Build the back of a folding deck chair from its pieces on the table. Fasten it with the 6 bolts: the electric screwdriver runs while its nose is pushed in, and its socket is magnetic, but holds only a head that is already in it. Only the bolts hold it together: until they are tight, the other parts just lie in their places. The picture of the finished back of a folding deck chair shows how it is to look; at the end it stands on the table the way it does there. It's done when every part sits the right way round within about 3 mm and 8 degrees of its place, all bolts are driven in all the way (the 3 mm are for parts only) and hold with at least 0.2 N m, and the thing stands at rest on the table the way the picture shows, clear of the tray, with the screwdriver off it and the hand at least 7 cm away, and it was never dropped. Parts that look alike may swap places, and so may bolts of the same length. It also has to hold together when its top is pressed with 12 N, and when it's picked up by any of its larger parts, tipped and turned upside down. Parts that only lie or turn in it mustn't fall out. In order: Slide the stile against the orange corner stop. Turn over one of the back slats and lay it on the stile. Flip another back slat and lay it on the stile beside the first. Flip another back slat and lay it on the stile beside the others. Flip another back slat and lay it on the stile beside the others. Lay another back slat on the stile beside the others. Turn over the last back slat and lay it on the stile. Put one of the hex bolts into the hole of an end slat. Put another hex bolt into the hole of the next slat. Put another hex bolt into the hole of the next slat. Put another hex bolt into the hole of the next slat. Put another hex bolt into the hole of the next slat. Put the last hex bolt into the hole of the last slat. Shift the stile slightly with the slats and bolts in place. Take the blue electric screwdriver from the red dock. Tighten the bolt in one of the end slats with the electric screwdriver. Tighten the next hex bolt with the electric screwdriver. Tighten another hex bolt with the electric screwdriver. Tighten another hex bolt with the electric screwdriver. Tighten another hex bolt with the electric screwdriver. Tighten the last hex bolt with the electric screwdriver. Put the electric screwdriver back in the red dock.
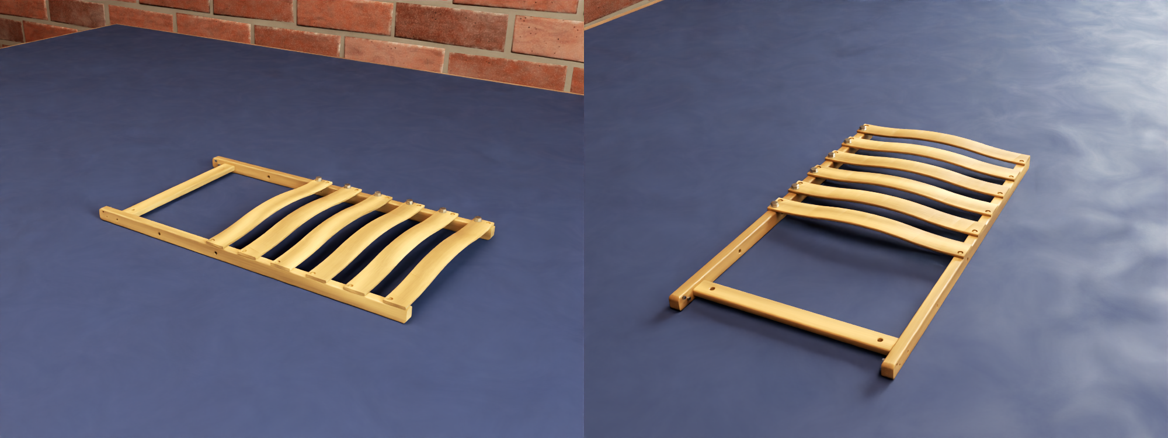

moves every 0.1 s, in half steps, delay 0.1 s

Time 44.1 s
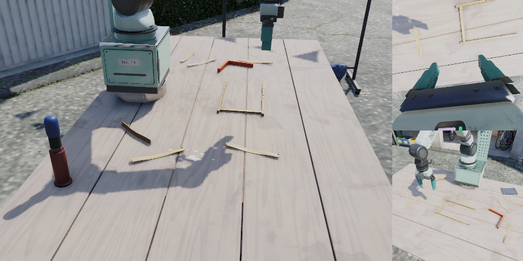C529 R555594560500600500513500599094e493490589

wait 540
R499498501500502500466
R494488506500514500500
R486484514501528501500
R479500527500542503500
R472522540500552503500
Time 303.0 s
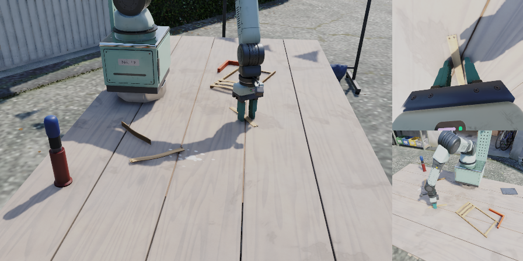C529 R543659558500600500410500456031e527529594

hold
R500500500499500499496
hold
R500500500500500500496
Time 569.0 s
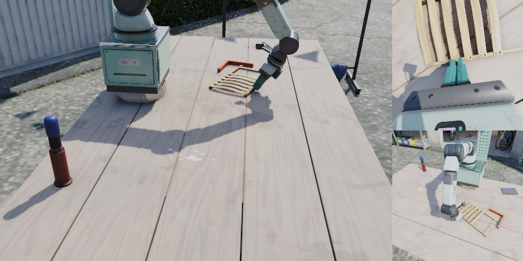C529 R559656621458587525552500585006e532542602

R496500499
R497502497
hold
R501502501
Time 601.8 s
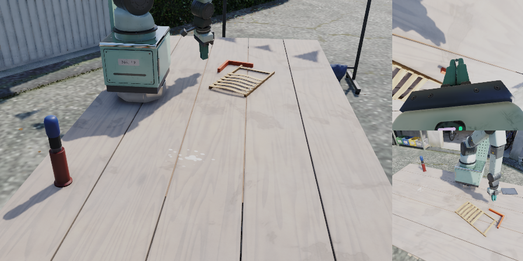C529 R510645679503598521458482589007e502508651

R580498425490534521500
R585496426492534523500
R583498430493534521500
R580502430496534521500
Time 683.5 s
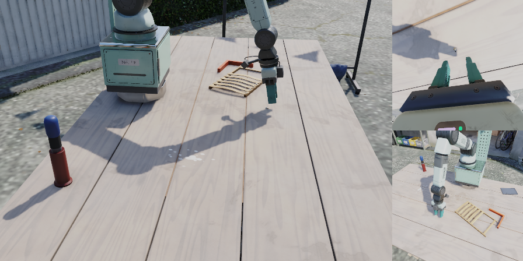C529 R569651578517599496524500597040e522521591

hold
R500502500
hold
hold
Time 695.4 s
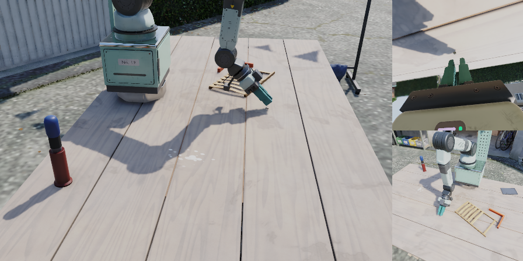C529 R566653579570570485521500598013e525531585

R500502500
hold
hold
hold
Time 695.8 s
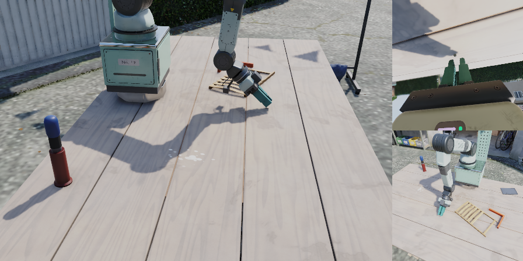C529 R566654579571569485521500598013e526532585

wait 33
R499502499
R499506499
R500510497
R500510497
R499506499
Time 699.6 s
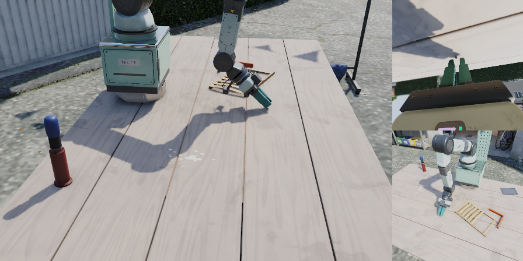C529 R566656579571569485521500598013e526533585

R499504499
R500504500
R500506500
R500506500
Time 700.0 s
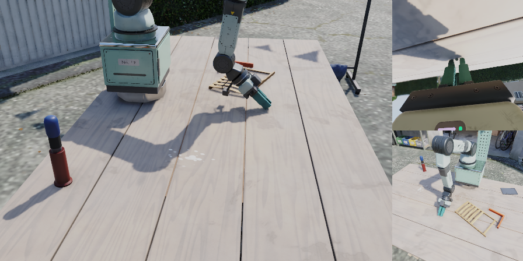C529 R566657579571569485521500598013e526535584

R500506500
R500500500
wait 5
R500500500500500500497
R500500500500500500506
hold
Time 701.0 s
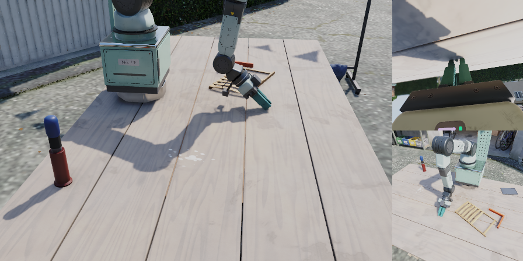C529 R565657579571569485521500598013e527535584

R500500500500500500506
R500500500500500500506
R500500500500500500506
hold
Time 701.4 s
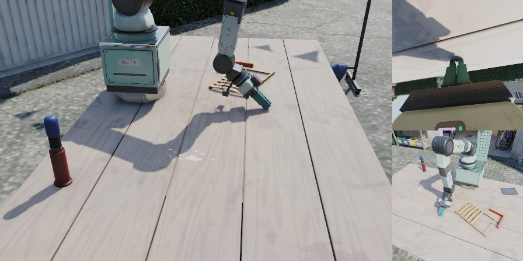C529 R565657579571569485521500598007e527535584

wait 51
R500486500501500501500
R499468501503500506500
R501460510509502514500
R504464524514504523500
R506470540517504528500
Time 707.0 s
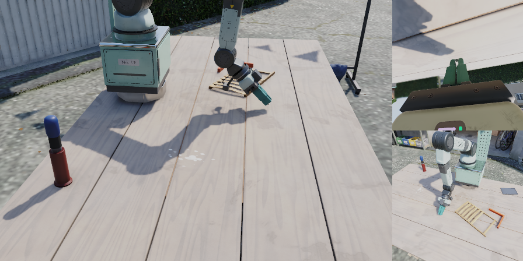C529 R565652579568572487521498598007e524528585

R504476552517504531500
R503484559519506532500
R505488564517506534500
R502492561517506534500
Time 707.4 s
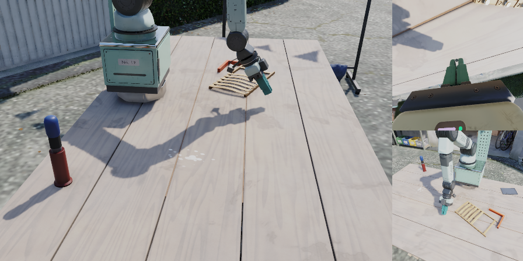C529 R567647590550586494526491596007e519517590

R505492564517506534500
R505494564517508534500
R506494568516506535500
R503496562513506535500
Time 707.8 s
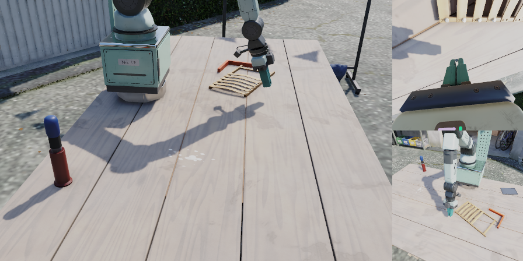C529 R567645603528596504534487593007e519514599

R502500564513506535500
R500502562513508535500
R502504561511506534500
R503506559511506537500
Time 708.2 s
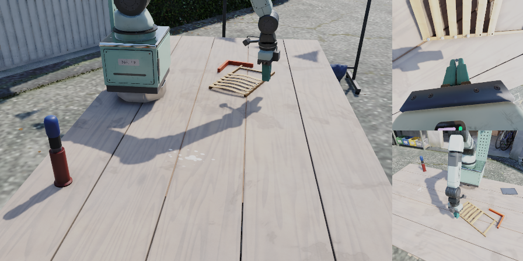C529 R568645616503599512541488590007e522518607

R502508552510506535500
R502510547510506535500
R503514545510506535500
R503518537509506534500
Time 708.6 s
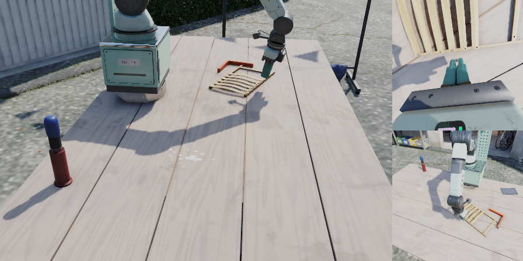C529 R568646627479596519548493588007e528528612

R500520525506504528500
R499522516504504521500
R500522508503502514500
R500518503
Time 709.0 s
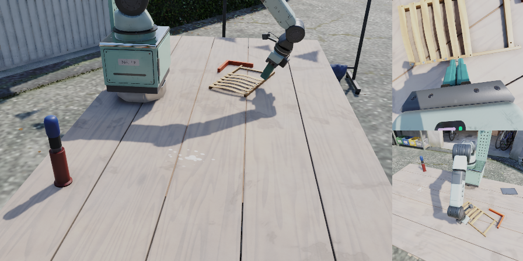C529 R569650633460588525551499586007e532543614

hold
hold
hold
hold
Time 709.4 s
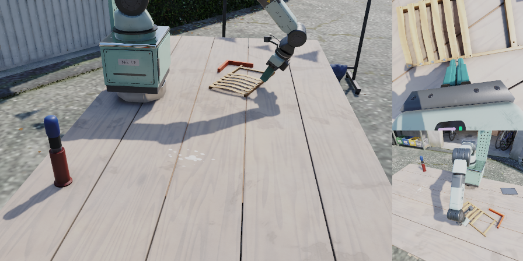C529 R569652634458587525552500586007e533546614

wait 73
R499500501
R496502504
R493504507
R492506506
R494508503
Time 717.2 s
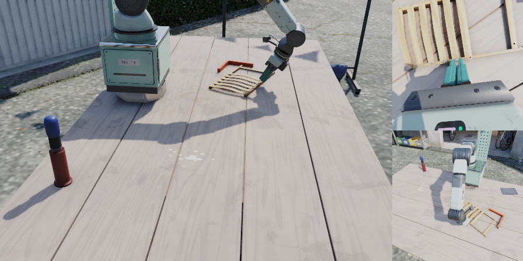C529 R568653635458587525552500586007e533546614

R500508500
R503506500
R500506500
R500506500
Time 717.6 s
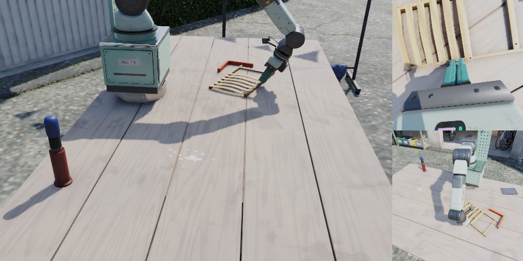C529 R567654635458587525552500586007e533547614

R500506500
R500504500
hold
R500502500
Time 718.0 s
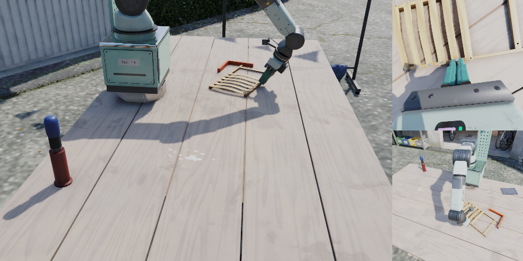C529 R567656635458587525552500586007e534548614

R500504500
R500506500
hold
R501502501
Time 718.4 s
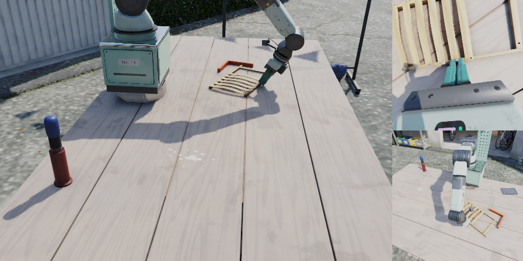C529 R567656635458587525552500586007e534548614

hold
hold
R500500500
hold
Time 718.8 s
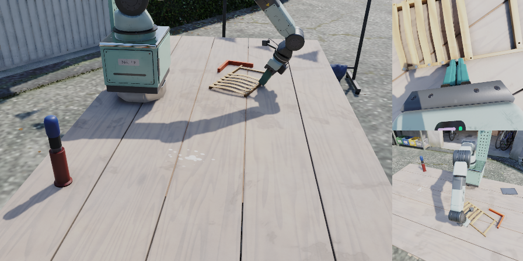C529 R567657635458587525552500586007e534549614

hold
hold
hold
hold
